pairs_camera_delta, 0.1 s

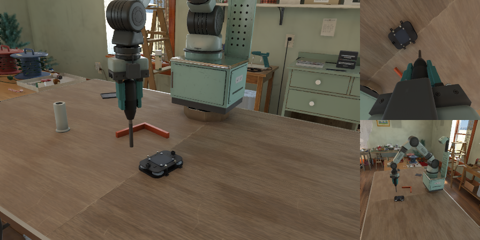R -136 -45 749, -3 93 37, -88 15 -46, 36. Camera 414, 3 -93 -37

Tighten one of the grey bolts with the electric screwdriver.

position x=+13 y=+2 z=-4 rotation rx=+0.0 ry=+0.0 rz=-0.1 grip=-10
